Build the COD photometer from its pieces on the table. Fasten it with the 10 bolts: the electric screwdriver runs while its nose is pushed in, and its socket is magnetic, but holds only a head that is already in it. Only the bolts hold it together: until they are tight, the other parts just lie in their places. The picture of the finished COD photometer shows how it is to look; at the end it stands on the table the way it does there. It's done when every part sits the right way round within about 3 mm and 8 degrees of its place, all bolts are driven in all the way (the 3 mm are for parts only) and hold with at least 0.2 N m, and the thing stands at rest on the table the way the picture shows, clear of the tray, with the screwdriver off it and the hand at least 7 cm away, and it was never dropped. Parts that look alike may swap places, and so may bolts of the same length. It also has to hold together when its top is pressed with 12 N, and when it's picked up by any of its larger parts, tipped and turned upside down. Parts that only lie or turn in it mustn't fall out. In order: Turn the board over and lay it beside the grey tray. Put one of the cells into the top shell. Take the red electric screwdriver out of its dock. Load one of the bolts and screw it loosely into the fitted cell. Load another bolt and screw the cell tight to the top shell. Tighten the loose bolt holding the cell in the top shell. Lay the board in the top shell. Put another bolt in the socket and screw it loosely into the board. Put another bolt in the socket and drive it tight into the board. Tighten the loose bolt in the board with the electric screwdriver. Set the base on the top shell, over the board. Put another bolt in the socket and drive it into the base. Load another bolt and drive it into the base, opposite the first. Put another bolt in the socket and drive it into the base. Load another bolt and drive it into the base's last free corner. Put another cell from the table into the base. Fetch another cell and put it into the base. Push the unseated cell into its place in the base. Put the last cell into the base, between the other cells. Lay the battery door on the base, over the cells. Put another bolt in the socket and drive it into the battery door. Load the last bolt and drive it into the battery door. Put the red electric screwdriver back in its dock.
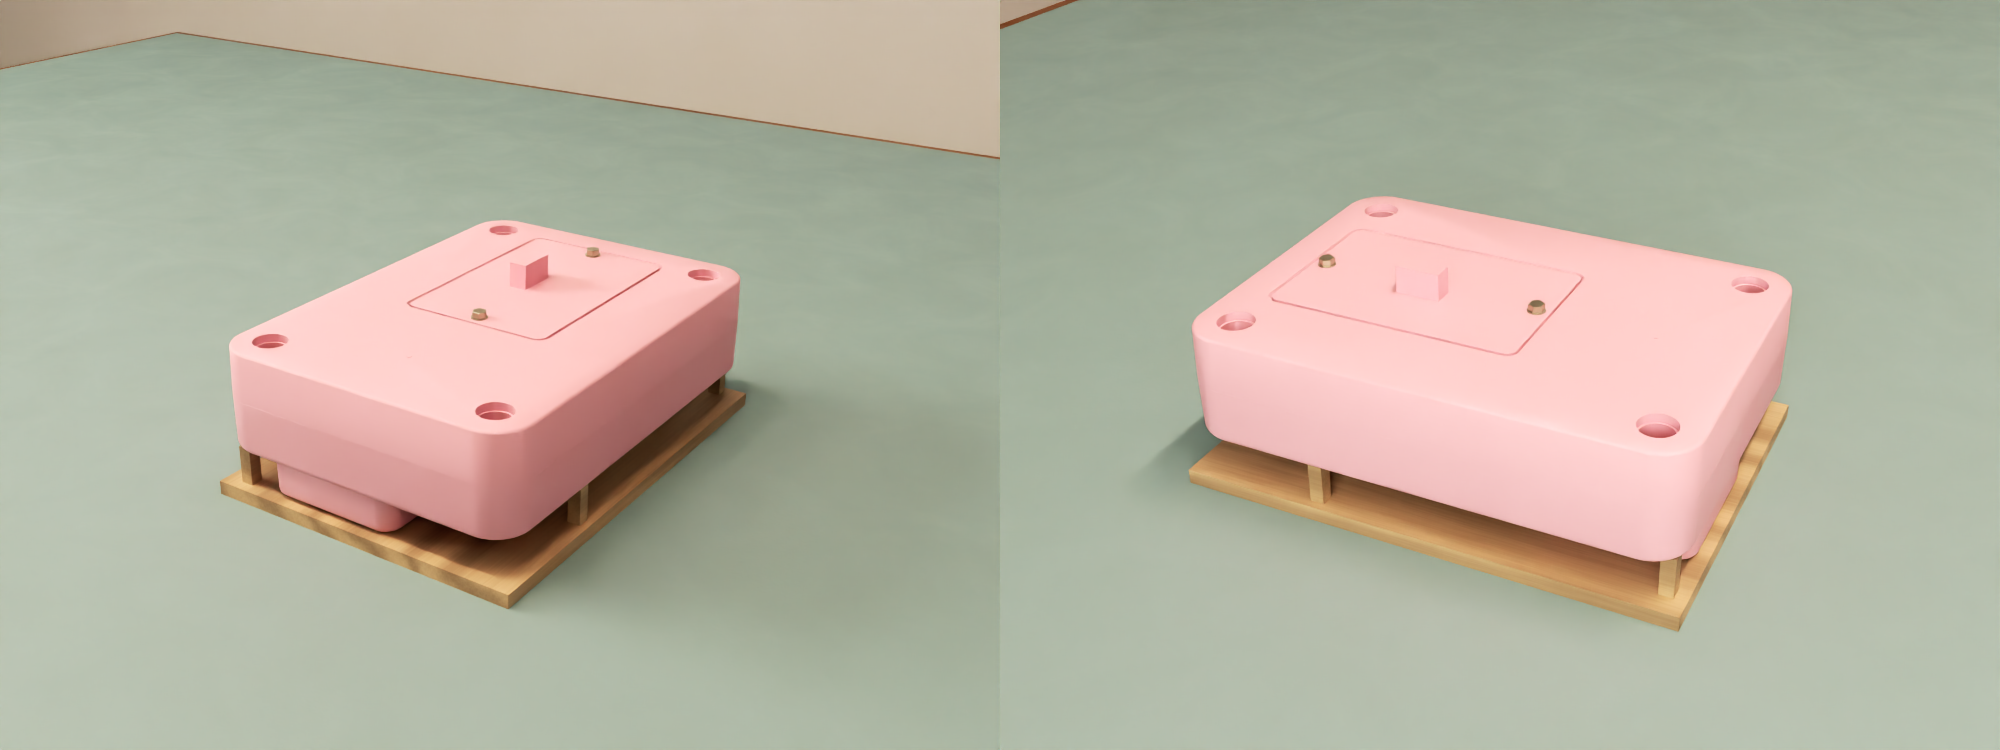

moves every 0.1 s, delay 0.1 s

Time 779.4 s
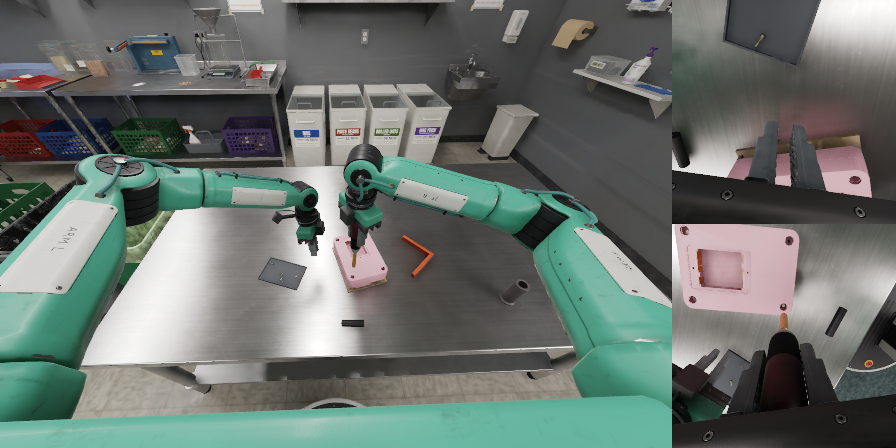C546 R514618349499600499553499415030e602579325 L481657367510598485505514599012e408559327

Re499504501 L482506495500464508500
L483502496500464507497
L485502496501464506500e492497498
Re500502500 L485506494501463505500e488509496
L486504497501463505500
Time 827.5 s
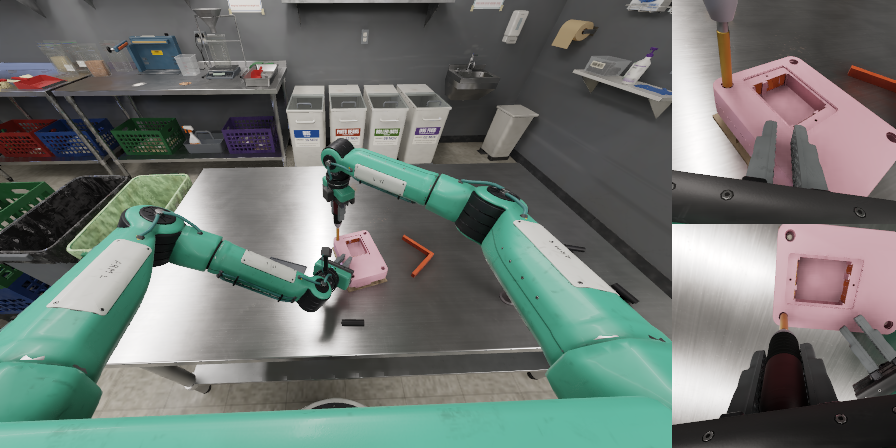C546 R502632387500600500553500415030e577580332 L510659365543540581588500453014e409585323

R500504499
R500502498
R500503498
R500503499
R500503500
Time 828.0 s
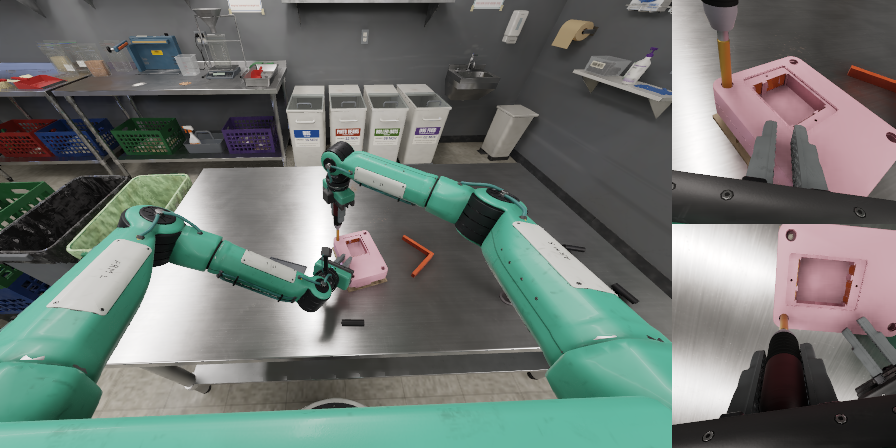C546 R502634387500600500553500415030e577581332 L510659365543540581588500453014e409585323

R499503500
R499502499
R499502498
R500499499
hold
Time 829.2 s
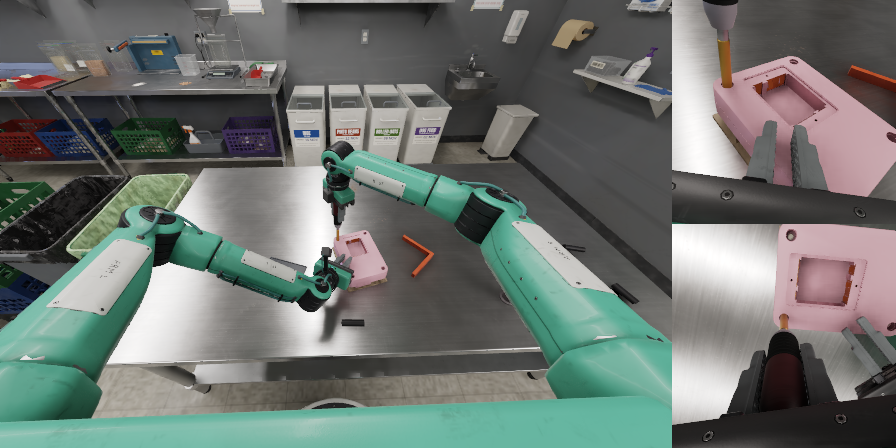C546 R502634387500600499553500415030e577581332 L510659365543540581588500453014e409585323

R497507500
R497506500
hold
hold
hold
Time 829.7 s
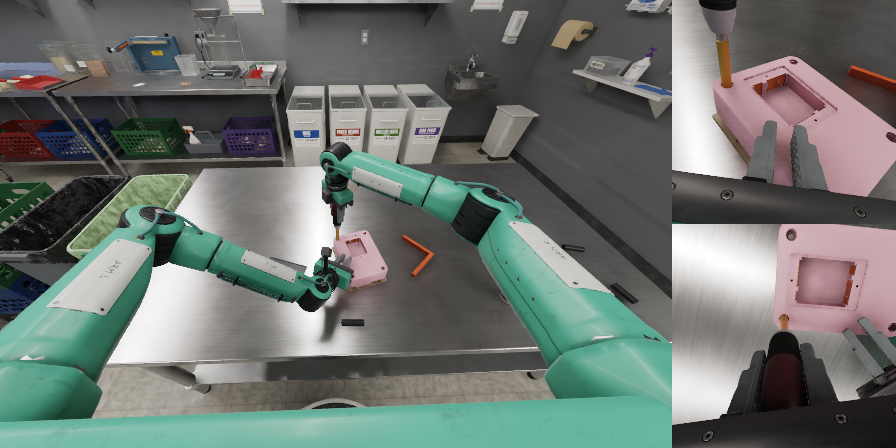C546 R501635388501600499553499415030e575581333 L510659365543540581588500453014e409585324

hold
hold
hold
hold
hold
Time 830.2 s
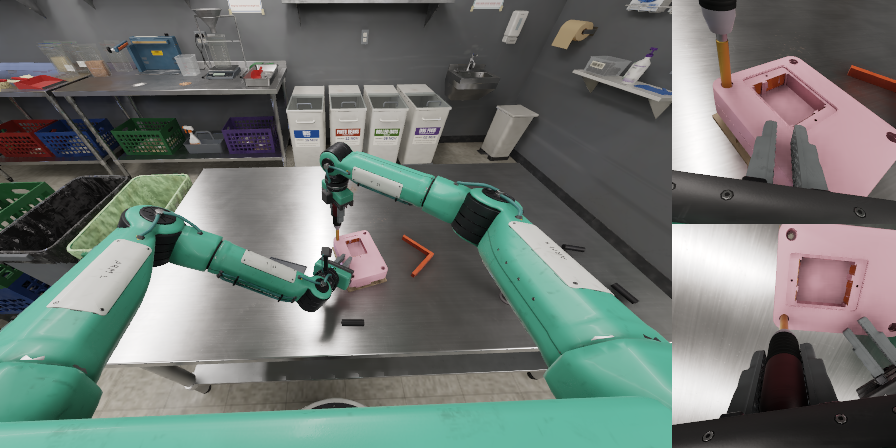C546 R501635388501600499553498415030e575581332 L510659365543540581588500453014e409585324

hold
hold
hold
hold
hold
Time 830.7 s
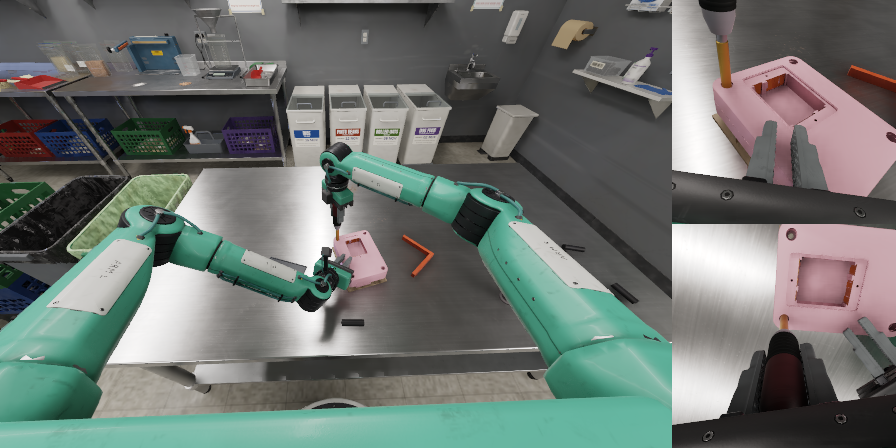C546 R501635388501600499553499415030e575581332 L510659365543540581588500453014e409585324

hold
hold
hold
hold
hold
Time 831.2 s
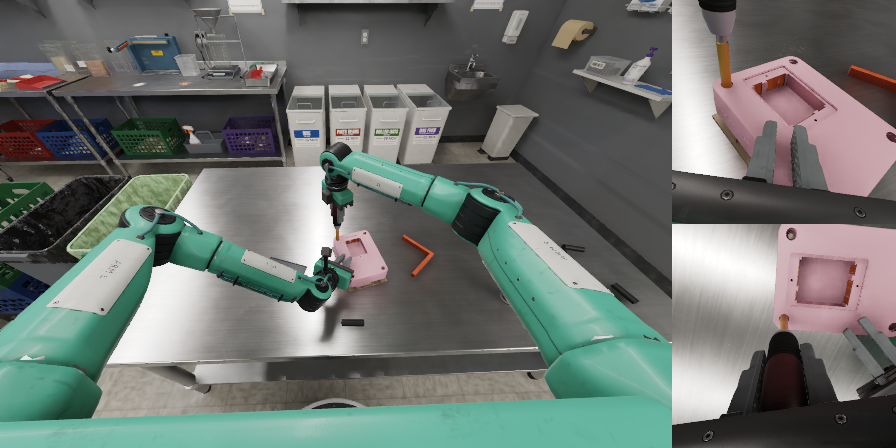C546 R501635388501600499553498415030e575581332 L510659365543540581588500453014e409585324

hold
hold
hold
hold
hold
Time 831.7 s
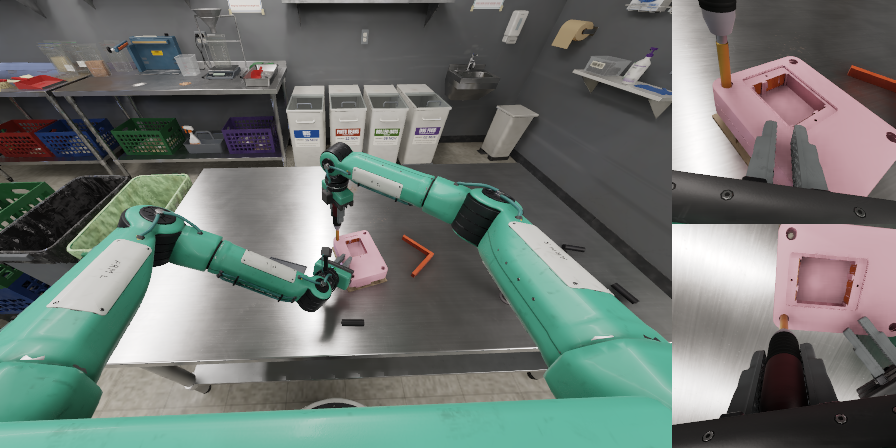C546 R501635388501600499553499415030e575581332 L510659365543540581588500453014e409585324

hold
hold
hold
hold
R499503500
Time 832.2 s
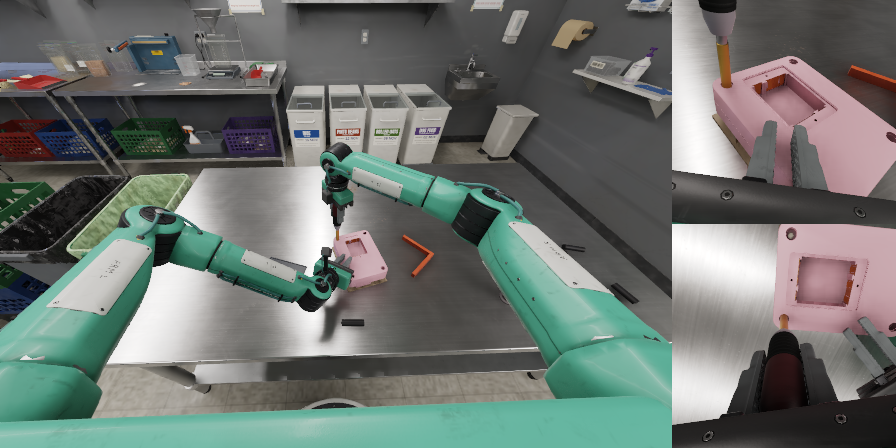C546 R501635388500600499553499415030e576581332 L510659365543540581588500453014e409585324

R499504500
hold
hold
hold
R499504500
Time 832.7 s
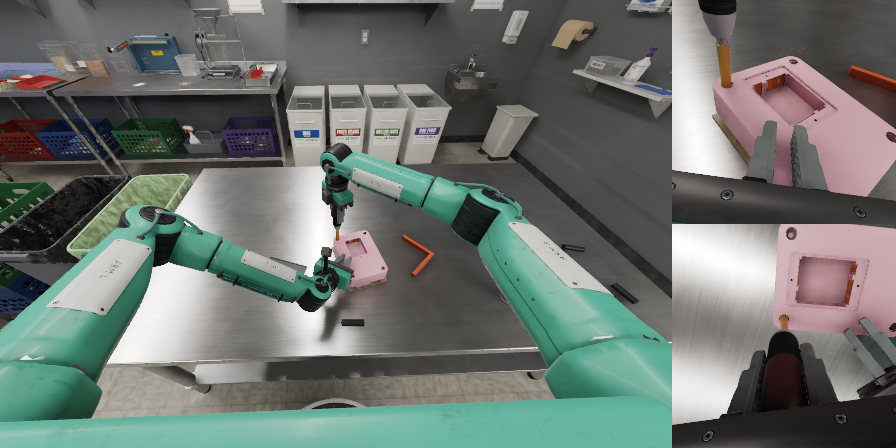C546 R501636388500600499553499415030e575581332 L510659365543540581588500453014e409585324

hold
hold
hold
R500504500
hold
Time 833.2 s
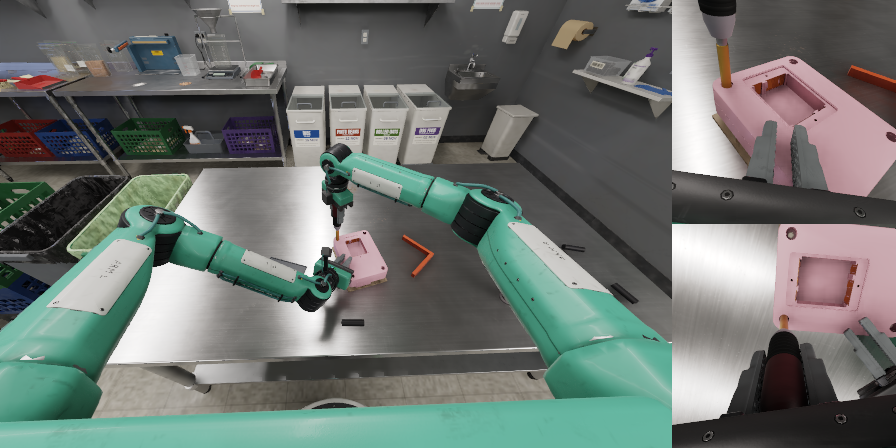C546 R501636388501600499553498415030e575581332 L510659365543540581588500453014e409585324

hold
hold
hold
hold
hold
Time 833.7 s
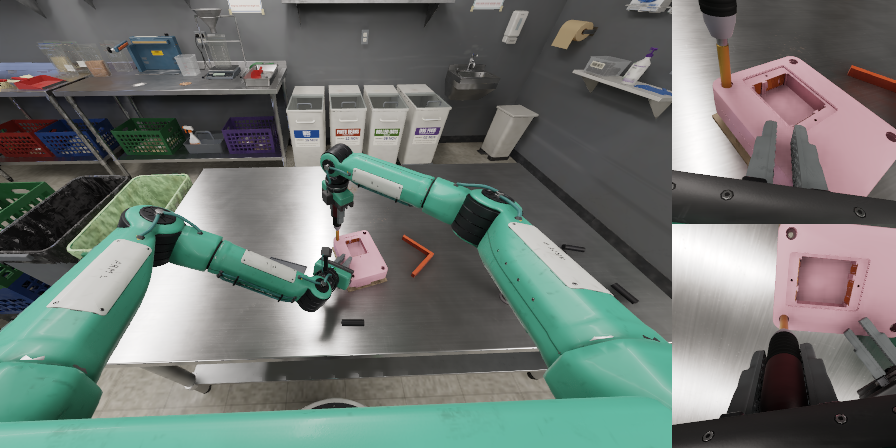C546 R501636388500600498553499415030e576582332 L510659365543540581588500453014e409585324

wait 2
R499503500 L500501500
R499502500 L500503500
R499501500 L500503500
R499500500 L500502499
R499499500
R499498500
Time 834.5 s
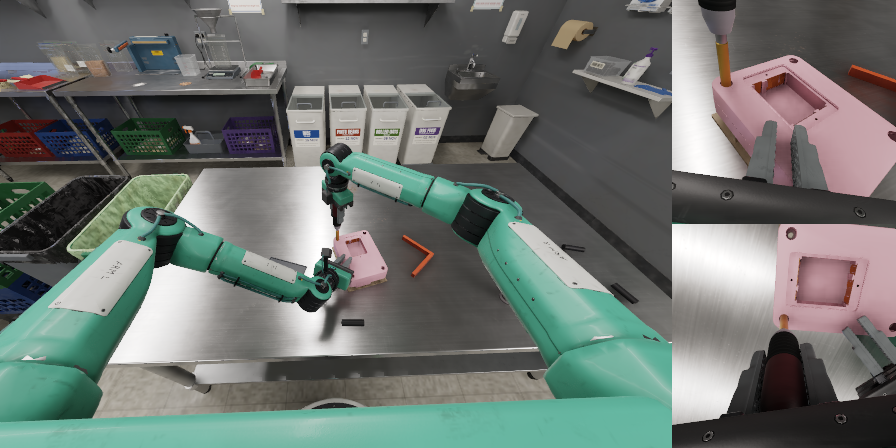C546 R501635388501600499553499415030e575581332 L510660365543540581588500453014e409586324

R499496500
R500494500
R500490500
R500485501
R500487500
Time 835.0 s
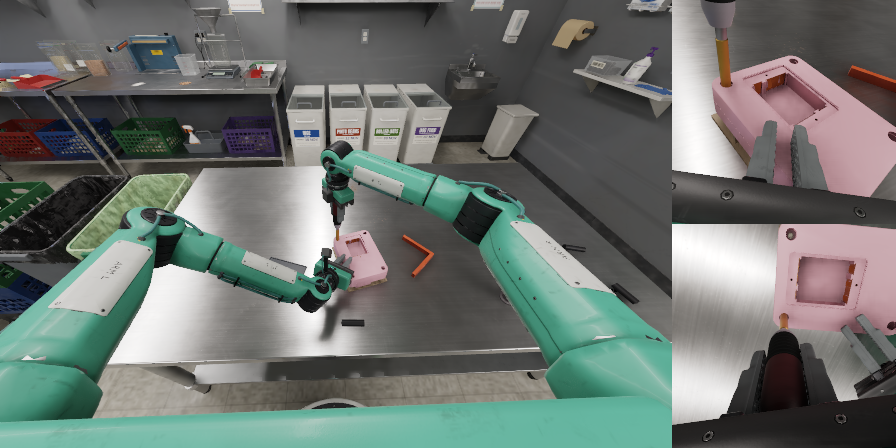C546 R502632388500600498553499415030e576580332 L510660365543540581588500453014e409586323

hold
hold
hold
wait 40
R500495499 L499497497
R499487499 L496488493
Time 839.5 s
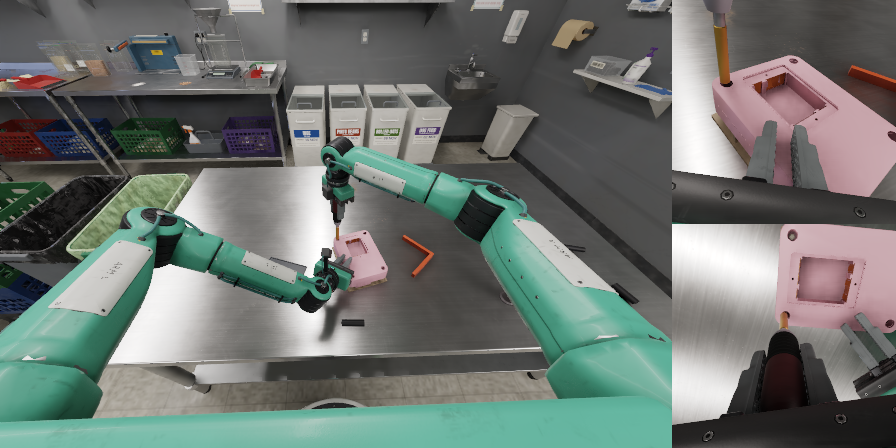C546 R502631388500600499553500415030e577579332 L510660365543540581588500453014e409586323

R499478499 L494478491498499500500
R499472498 L491474489495498499500
R499473497 L487481491489495497500
R499477497 L480495495481491494500
R499483499 L475507497474488492503e479484495
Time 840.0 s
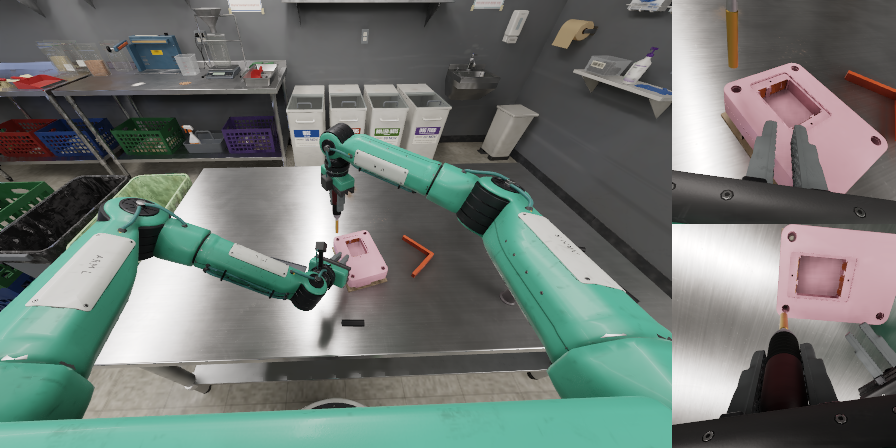C546 R501620387500600499553500415030e577574333 L505651361540548578591492458014e401578322

L472512497471485492500
L471513497471483493496
L471513497471481494500
R501498498 L472512497472480496500
L472512497473479498500
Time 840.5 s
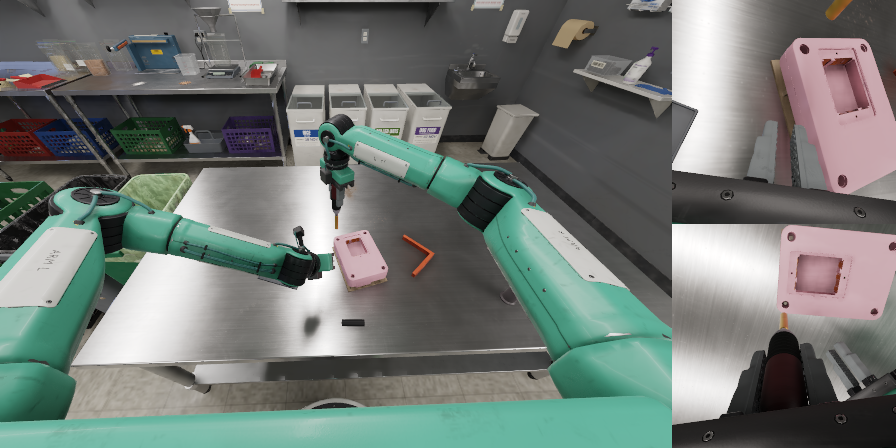C546 R501617387500600499553500415030e577572333 L490657360528578555595467498013e393569320

L472513497474477499500
L472512496475476501500
L472511495476476503500
L473511495477476504500e505497503
L473512494478476505500
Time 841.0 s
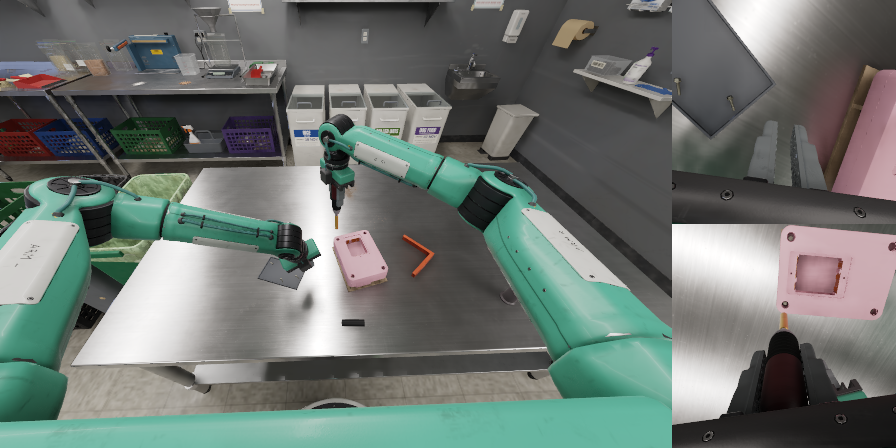C546 R501617387500600499553500415030e577572333 L475664358511597523584479550013e392565320

L476512495481478506500
L482515496486483506500
L492518498493491504500
L498516499
L500508499
